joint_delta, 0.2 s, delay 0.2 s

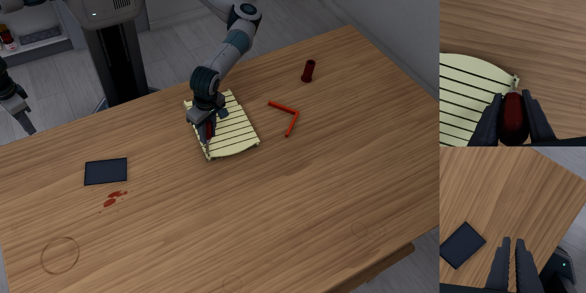R joints 112 70 -109 121 -83 88 -61, 484 -399 217, 0 0 -100, -94 -35 0, 10. L joints 80 21 -78 78 -102 96 75, 705 113 138, 2 1 -100, 35 -94 -1, 32. Torso joints 674. Base. Camera 1363 -198 1133, -50 27 -82, 46 89 2

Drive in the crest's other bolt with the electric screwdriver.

R500500500499500500500501 L496502499504498495501468
